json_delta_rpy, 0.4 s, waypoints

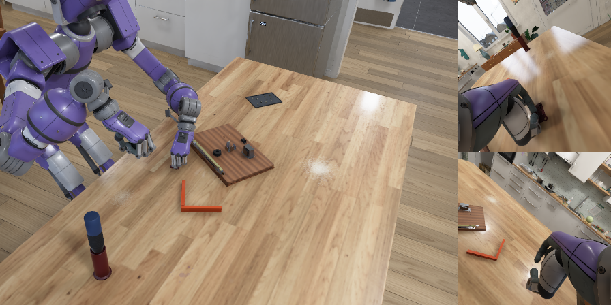R 507 -290 1039, 0 0 -100, 99 17 0, 5, tips 18 32 106, 18 62 108, 7 43 74, -10 40 66. L 457 12 758, 1 -5 -100, -27 96 -5, 0, tips 17 -37 106, 19 -53 108, 7 -45 63, -10 -43 56. Base. Camera 1028 -965 1717, -28 74 -62, 91 41 8

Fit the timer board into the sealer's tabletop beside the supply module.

{"right": {"position": {"x": 0.1, "y": 0.1, "z": 0.0}, "thumb": {"thumb_x": 0.0, "thumb_y": -0.2, "thumb_z": 0.1}, "middle": {"middle_x": 0.0, "middle_y": 0.0, "middle_z": 0.1}, "ring": {"ring_x": 0.0, "ring_y": 0.3, "ring_z": -0.1}}, "left": {"position": {"x": 10.3, "y": 22.6, "z": 53.4}, "rotation": {"roll": 0.0, "pitch": -0.1, "yaw": 1.3}, "thumb": {"thumb_x": 0.3, "thumb_y": -4.9, "thumb_z": -2.3}, "index": {"index_x": 0.7, "index_y": 4.7, "index_z": -2.4}, "middle": {"middle_x": 0.0, "middle_y": 0.2, "middle_z": 0.1}, "ring": {"ring_x": 0.0, "ring_y": 0.3, "ring_z": 0.1}}, "base": {"forward": 0.0, "left": 0.2, "turn_left": 0.0}}
